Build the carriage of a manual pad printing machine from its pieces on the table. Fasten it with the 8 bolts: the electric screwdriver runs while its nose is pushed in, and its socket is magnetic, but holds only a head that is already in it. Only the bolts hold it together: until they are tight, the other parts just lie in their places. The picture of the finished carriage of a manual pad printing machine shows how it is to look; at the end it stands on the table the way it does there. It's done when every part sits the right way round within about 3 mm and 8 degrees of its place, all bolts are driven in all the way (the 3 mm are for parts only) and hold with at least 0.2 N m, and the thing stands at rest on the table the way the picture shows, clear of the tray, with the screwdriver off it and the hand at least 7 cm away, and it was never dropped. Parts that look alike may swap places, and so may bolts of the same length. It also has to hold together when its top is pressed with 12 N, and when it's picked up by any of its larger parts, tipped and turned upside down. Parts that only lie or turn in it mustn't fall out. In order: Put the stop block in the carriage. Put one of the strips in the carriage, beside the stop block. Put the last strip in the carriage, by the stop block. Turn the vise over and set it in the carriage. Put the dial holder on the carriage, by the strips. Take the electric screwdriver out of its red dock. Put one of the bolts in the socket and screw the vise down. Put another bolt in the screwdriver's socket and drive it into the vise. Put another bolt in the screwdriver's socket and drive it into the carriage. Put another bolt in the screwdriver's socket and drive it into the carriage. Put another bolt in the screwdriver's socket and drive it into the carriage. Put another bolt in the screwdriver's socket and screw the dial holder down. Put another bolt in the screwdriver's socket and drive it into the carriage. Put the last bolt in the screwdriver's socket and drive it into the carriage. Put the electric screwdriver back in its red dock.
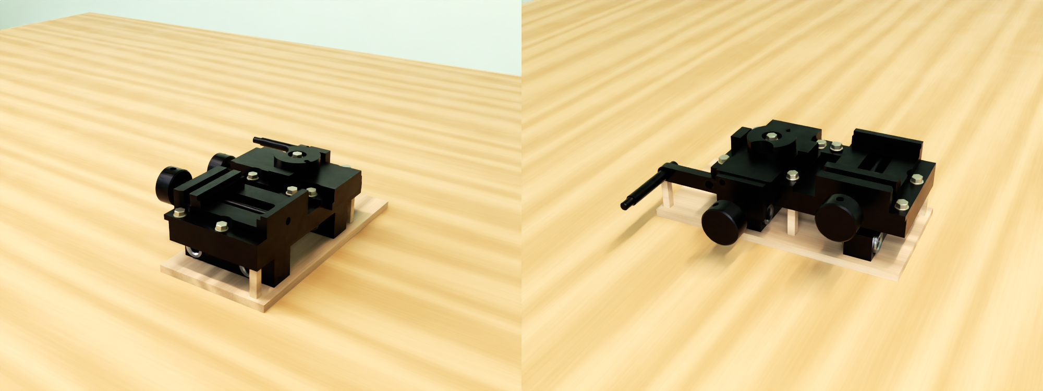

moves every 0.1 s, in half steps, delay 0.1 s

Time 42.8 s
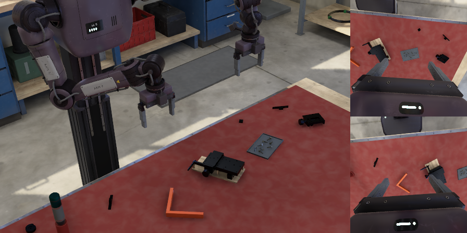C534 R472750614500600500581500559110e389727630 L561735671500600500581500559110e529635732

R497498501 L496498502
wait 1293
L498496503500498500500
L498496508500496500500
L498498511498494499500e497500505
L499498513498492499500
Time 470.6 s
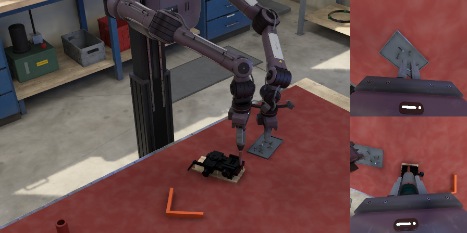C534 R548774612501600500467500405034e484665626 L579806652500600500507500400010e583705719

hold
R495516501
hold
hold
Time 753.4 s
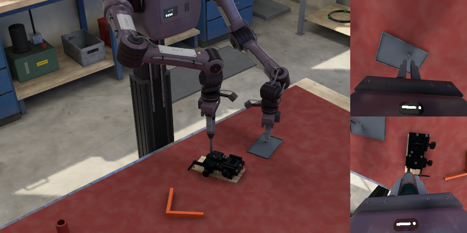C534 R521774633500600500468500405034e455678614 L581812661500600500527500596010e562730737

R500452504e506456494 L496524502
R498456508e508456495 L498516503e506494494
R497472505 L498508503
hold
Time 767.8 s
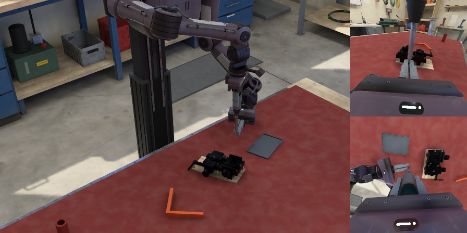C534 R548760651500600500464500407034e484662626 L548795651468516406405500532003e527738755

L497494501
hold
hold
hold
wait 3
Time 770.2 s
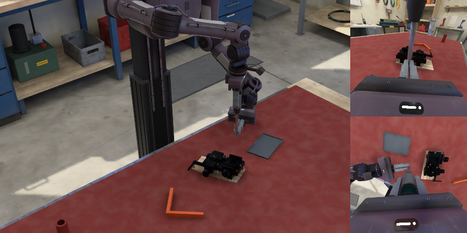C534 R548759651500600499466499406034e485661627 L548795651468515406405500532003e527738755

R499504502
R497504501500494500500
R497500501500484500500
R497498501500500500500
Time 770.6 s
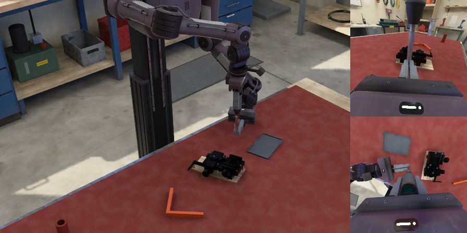C534 R549760651500600499470499405034e485661627 L548795651468515406405500532003e527738755

R499496502500526500500
R498498503500514500500
R497498505500480500500
R495498504501488498500
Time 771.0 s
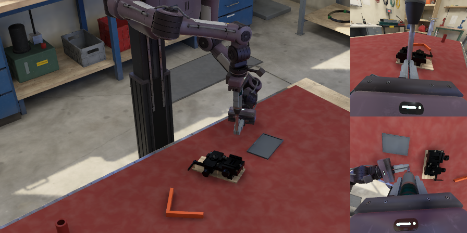C534 R549760651500600499466499406034e485662627 L548795651468515406405500532003e527738755

R495498501503520499500
R496498500502512501500
R497498498502480501500
R496498500500488500500
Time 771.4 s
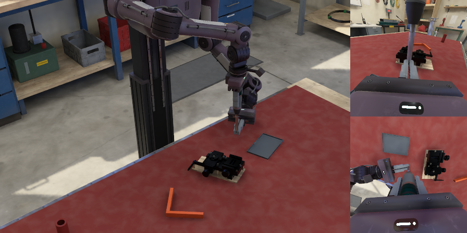C534 R548760651500600499463499407034e485662627 L548795651468515406405500532003e527738755

R497498501500520500500
hold
R497500501500496500500
R497500501500488500500e505492503
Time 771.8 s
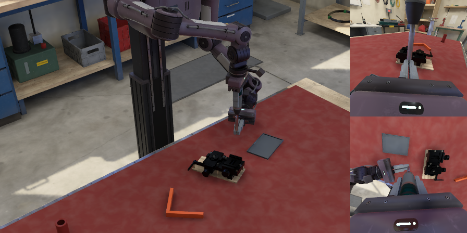C534 R549760651500600500462500408034e485662627 L548795651468515406405500532003e527738755

Le501506498
R497498501
hold
hold
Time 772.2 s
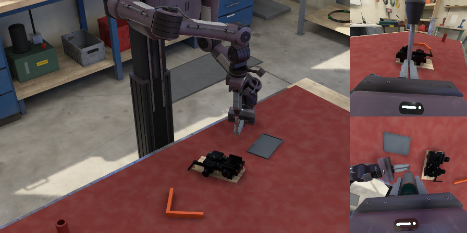C534 R549760651500600500466500406034e485662627 L548795651468515406405500532003e527739755

hold
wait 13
L497498501500500500515
L497498501500500500513
hold
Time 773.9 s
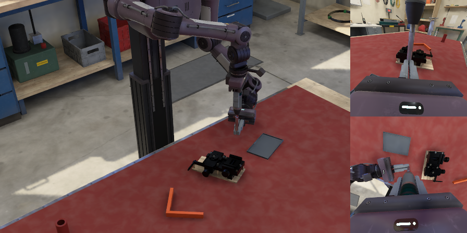C534 R549760651500600500466500406034e485662627 L548795651468516406405500532003e527739755

hold
hold
hold
hold
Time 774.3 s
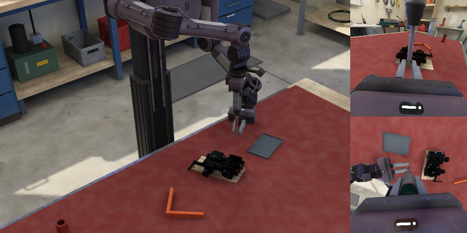C534 R548760651500600500466500406034e485662627 L548795651468515406405500532016e527739755

hold
hold
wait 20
L499498502
R486492489 L504496516
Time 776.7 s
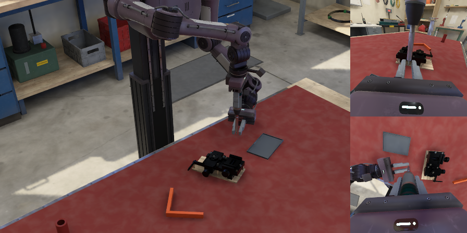C534 R549760651500600500466500406034e485662627 L548795651468515406405500532016e527739755

R471484471e474484482 L510492537
R453488455500498500500 L514488553e502498532
R436500447 L517486560
R426506445 L514490553
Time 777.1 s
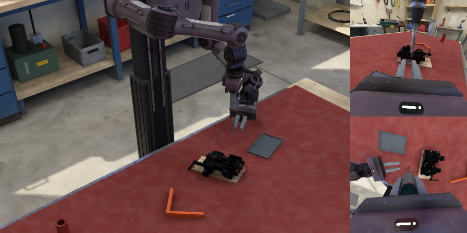C534 R541759644500600499467499406034e475660620 L551794659468516406405500532016e526738762

R426502445e433488468 L510492541e514494534
R427502446500498500500 L506496525
R428502445
R434504448 L499498502
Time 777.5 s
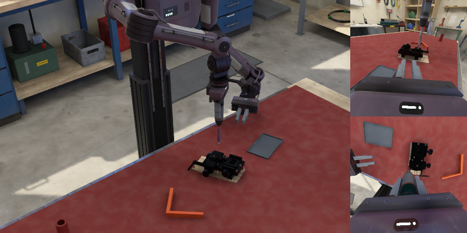C534 R525760631500600500468500405034e459658614 L553792667468515406405500532016e528737767

R440506452
R458516469
R478524486
R490518496
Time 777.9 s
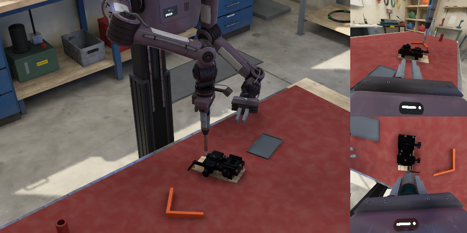C534 R514764622500600500468500405034e450659612 L553792667468515406405500532016e528737767

hold
R501498503
hold
hold
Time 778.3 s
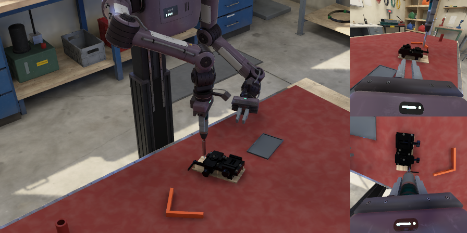C534 R514766622500600500468500405034e450660612 L553792667468515406405500532016e528737767

hold
hold
hold
hold
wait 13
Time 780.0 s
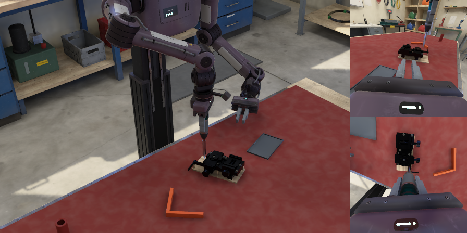C534 R514766622500600500468500405034e450660612 L553792667468515406405500532016e528737767

hold
hold
hold
hold
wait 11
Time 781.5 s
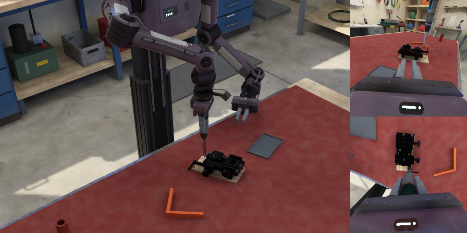C534 R514766622500600500468500405034e450660612 L553792667468515406405500532016e528737767

hold
hold
hold
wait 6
R499502502
